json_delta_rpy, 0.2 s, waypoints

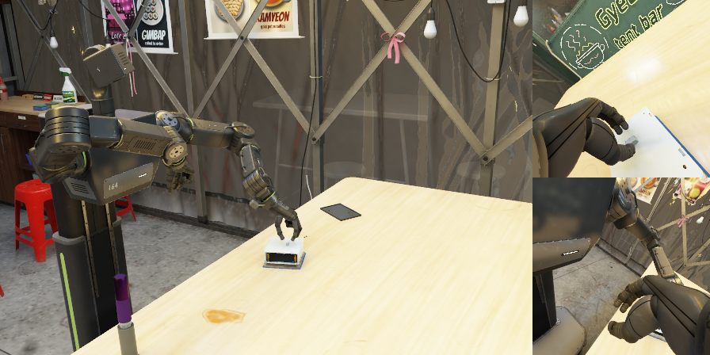R 275 33 306, -29 -7 -96, -22 98 -1, 21, tips 12 22 104, 20 56 105, 5 56 105, -9 34 55, -18 32 50. L 476 320 84, 4 -3 -100, -92 -39 -2, 22, tips 13 -22 104, 20 -56 106, 5 -57 105, -8 -34 55, -18 -33 50. Base. Camera 1398 -1080 837, -55 77 -31, 82 57 -5

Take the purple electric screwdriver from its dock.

{"right": {"position": {"x": -0.3, "y": -0.3, "z": 0.1}, "rotation": {"roll": 0.0, "pitch": 0.1, "yaw": -0.1}, "thumb": {"thumb_x": 0.0, "thumb_y": 0.1, "thumb_z": 0.0}, "index": {"index_x": -0.1, "index_y": 0.3, "index_z": -0.2}, "middle": {"middle_x": 0.0, "middle_y": 0.1, "middle_z": 0.0}, "ring": {"ring_x": 0.0, "ring_y": 0.6, "ring_z": -0.4}, "little": {"little_x": 0.1, "little_y": 0.0, "little_z": 0.0}}, "left": {"position": {"x": 0.3, "y": -0.6, "z": 22.8}, "thumb": {"thumb_x": 0.2, "thumb_y": 0.0, "thumb_z": 0.1}, "index": {"index_x": 0.0, "index_y": 0.1, "index_z": 0.0}, "middle": {"middle_x": 0.0, "middle_y": 0.2, "middle_z": 0.0}, "ring": {"ring_x": 0.0, "ring_y": -0.2, "ring_z": -0.3}, "little": {"little_x": 0.1, "little_y": 0.0, "little_z": 0.0}}, "base": {"forward": -0.1, "left": 0.1, "turn_left": 0.0}}
